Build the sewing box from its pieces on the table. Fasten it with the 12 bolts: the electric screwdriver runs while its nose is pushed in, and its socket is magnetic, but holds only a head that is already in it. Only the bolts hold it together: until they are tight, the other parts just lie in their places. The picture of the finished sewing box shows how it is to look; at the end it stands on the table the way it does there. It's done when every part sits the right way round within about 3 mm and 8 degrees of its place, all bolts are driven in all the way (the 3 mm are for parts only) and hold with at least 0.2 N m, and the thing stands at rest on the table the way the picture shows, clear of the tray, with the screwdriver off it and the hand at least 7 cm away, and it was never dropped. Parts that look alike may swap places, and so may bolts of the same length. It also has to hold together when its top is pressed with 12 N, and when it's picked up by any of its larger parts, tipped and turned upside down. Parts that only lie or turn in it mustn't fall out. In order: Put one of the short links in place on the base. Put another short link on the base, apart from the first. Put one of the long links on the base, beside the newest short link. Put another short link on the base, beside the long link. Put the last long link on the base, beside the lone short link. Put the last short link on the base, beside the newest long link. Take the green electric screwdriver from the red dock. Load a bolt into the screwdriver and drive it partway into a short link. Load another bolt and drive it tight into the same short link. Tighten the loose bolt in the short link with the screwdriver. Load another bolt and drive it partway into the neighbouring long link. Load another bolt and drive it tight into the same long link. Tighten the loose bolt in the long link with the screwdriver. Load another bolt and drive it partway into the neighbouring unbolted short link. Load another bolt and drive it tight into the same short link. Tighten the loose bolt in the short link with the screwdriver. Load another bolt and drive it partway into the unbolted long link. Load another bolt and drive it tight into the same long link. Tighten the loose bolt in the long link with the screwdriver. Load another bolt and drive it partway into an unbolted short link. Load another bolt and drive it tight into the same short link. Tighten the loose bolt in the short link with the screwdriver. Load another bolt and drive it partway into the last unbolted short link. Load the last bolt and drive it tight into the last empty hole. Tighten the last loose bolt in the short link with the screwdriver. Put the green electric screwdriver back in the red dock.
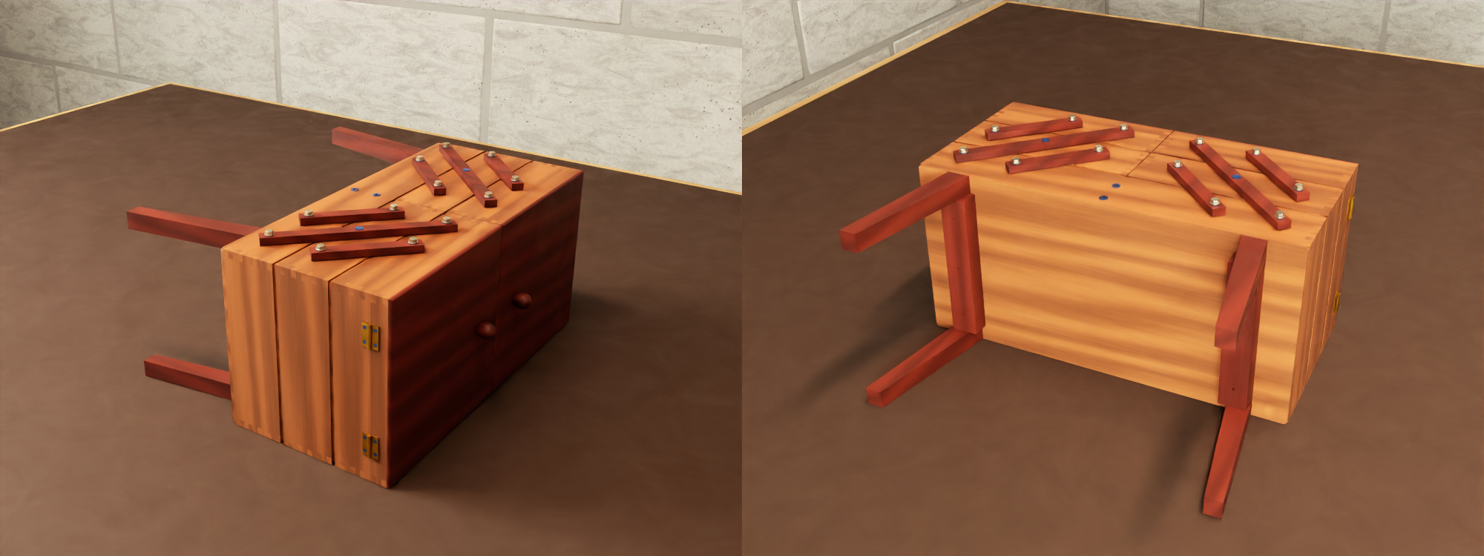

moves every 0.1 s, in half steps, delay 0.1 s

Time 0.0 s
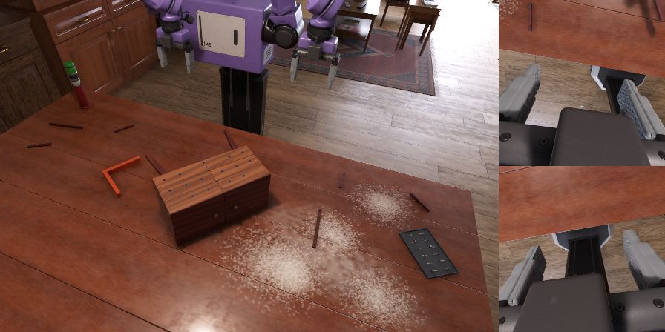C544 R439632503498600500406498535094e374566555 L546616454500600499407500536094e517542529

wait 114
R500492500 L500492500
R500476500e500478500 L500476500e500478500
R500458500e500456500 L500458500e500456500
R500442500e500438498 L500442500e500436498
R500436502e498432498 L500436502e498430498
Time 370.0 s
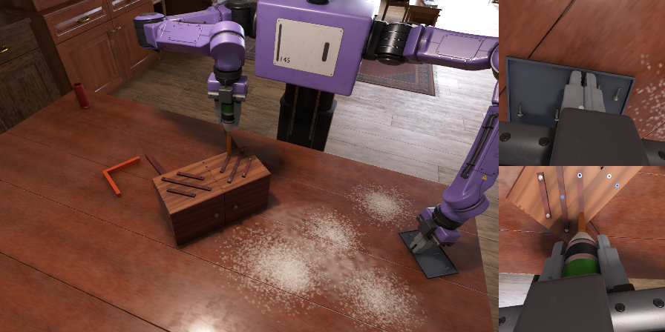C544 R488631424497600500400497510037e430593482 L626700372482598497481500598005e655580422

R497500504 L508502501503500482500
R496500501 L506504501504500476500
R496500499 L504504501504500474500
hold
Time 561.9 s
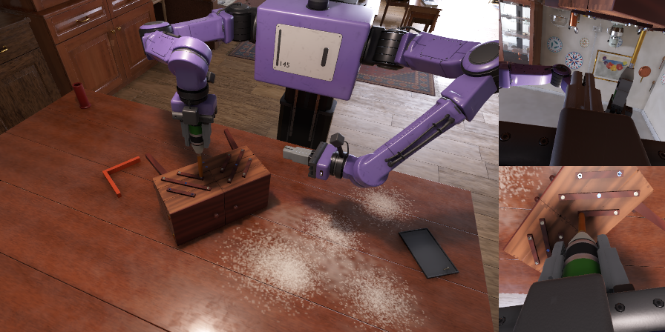C544 R470632400497600499400497510037e435597475 L526643410412515545454499411002e632579409

L500500500
R502504500
R500504502
hold
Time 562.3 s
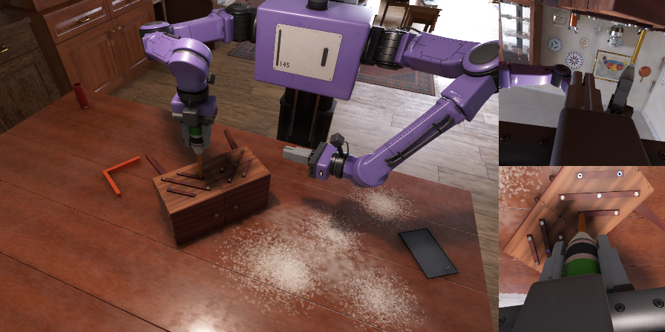C544 R470632400497600499400497510037e435596475 L526643410412515545454499411002e632579409

R498506500
hold
R500510500
hold
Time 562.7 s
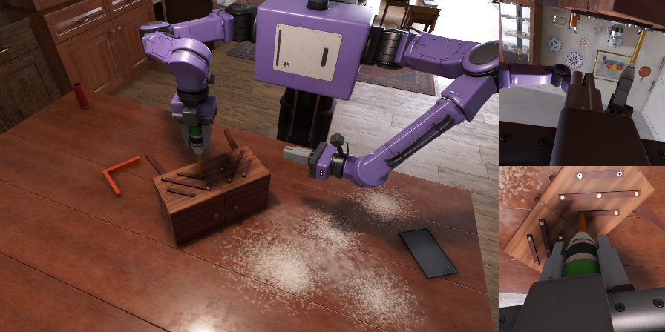C544 R470632400497600499400498510037e435597475 L526643410412515545454499411002e632579409

hold
hold
R500508500e500512498
hold
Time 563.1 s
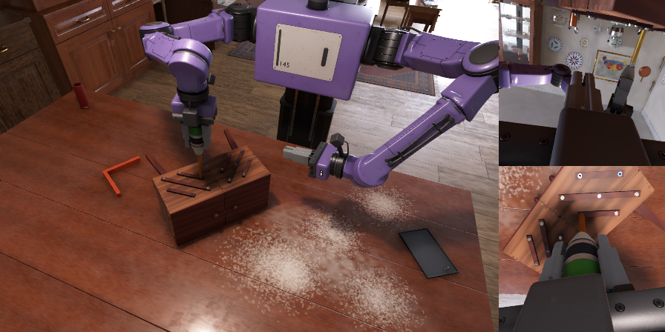C544 R470632400497600499400497510037e435597475 L526643410412515545454499411002e632579409

R500510498
hold
hold
R500508500
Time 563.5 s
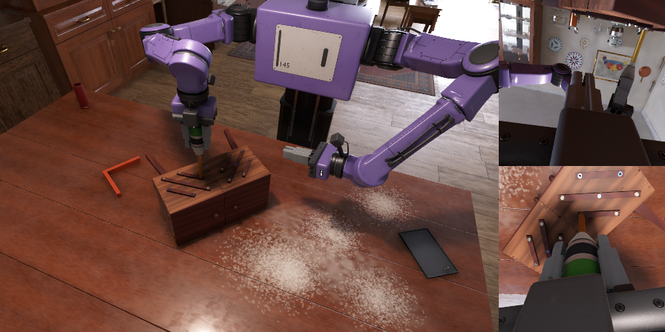C544 R470633400497600499400497510037e435598475 L526643410412515545454499411002e632579409

hold
hold
hold
hold
